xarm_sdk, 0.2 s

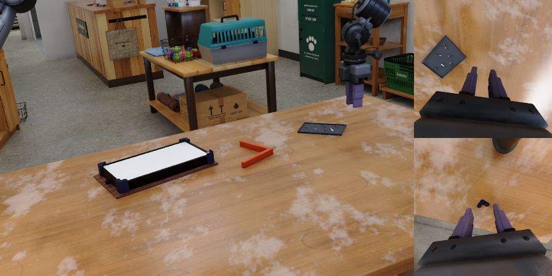R 134 -753 46, 0 1 -100, 65 -76 -1, 46. L 199 387 131, -1 0 -100, 99 11 -1, 28. Base. Camera 1551 -230 583, -93 10 -35, 14 98 -10
right.set_servo_cartesian([134.4, -753.1, 46.2, -179.4, -0.4, 40.5])
right.set_gripper_position(414)
left.set_servo_cartesian([198.9, 386.7, 131.5, -179.7, -0.1, 96.3])
left.set_gripper_position(251)
base.move(0.0, 0.0, 0.0)

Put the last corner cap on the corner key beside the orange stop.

right.set_servo_cartesian([135.2, -752.5, 42.2, -179.5, -0.4, 40.5])
left.set_servo_cartesian([199.0, 386.5, 131.4, -179.7, 0.0, 96.3])
